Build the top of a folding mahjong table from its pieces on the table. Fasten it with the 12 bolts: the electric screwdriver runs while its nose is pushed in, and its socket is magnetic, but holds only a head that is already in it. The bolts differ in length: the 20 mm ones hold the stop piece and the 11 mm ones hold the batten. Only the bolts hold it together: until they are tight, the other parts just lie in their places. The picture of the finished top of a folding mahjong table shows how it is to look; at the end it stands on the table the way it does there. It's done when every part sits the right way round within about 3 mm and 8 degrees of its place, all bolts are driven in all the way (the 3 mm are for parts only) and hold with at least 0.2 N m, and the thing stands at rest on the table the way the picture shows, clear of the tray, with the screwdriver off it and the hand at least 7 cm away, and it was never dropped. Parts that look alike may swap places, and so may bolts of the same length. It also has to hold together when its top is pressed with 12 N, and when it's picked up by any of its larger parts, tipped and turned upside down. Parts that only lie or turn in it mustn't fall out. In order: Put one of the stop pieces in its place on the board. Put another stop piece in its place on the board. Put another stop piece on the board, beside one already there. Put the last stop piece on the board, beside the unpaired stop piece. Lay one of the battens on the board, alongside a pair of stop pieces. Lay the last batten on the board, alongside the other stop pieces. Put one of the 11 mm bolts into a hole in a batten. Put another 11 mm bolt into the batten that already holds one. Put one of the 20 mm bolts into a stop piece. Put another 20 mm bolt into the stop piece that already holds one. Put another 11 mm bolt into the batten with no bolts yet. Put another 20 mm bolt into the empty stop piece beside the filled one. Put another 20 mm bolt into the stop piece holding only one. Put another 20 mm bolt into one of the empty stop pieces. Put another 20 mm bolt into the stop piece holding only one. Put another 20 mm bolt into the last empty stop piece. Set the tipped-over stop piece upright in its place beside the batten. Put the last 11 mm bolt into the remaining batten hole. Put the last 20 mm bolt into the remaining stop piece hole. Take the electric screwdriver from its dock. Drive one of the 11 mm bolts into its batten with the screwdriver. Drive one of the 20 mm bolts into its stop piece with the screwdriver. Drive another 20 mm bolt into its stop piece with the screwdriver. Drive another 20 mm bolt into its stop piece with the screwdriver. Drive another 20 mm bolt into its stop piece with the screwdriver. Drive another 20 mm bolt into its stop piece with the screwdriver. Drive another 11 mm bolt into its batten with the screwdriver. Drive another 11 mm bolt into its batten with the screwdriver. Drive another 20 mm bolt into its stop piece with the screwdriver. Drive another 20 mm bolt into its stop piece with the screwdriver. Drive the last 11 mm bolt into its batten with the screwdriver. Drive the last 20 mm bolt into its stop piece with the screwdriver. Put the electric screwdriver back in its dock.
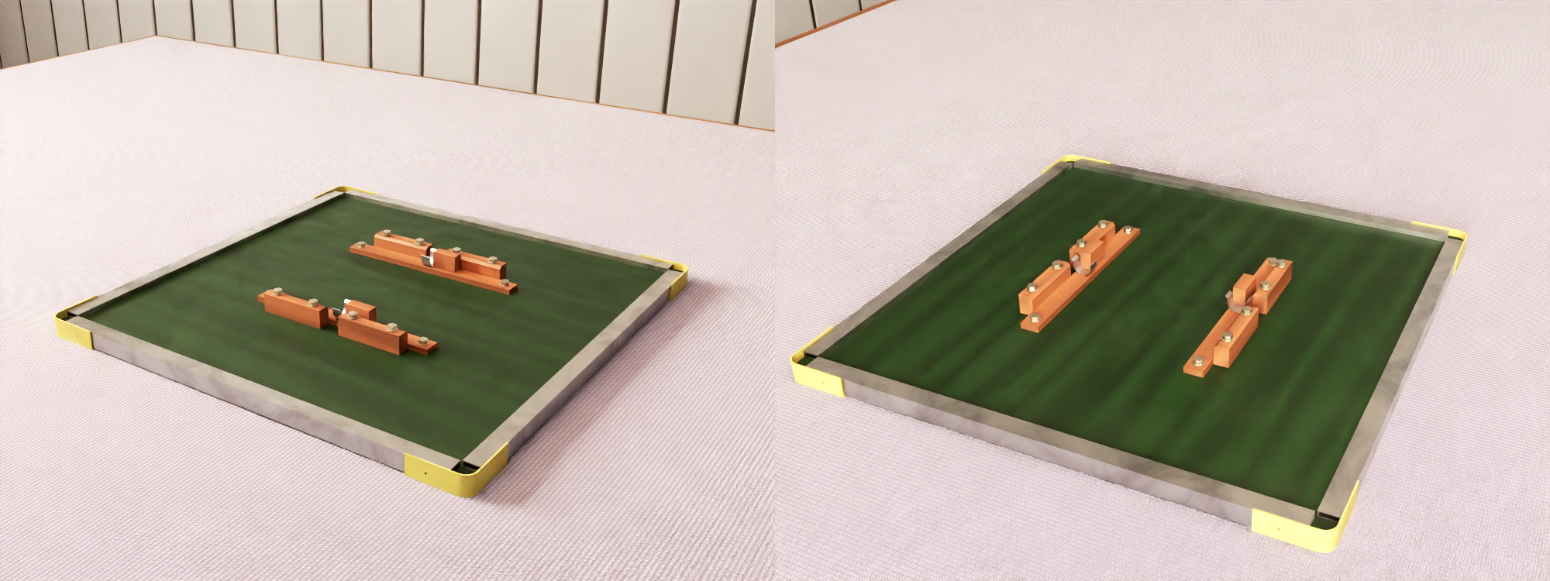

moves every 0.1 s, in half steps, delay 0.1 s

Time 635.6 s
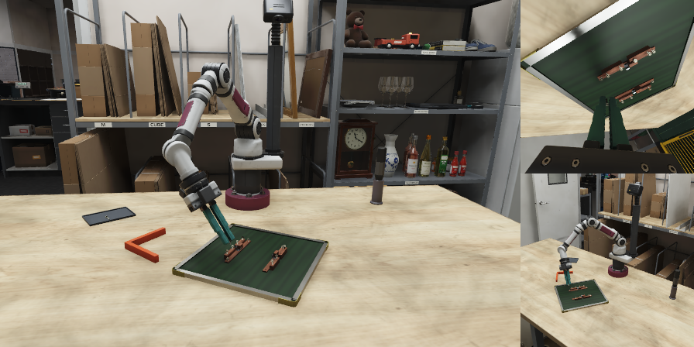C514 R486594448552583481570470564006

R574524475475458508500
R563526479477462508500
R547530484481470506500
R530530490487478504500
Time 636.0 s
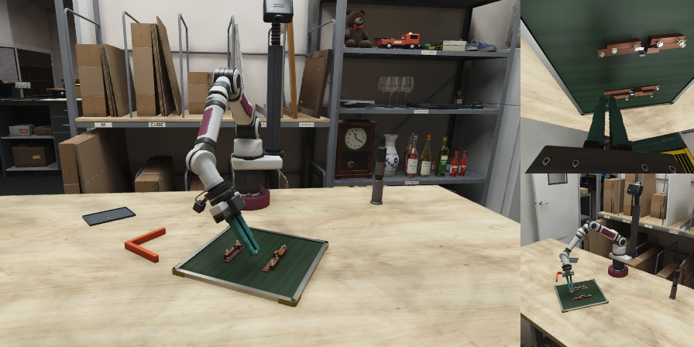C514 R501599443552584484548487587006

R515524495492486503500
hold
hold
hold
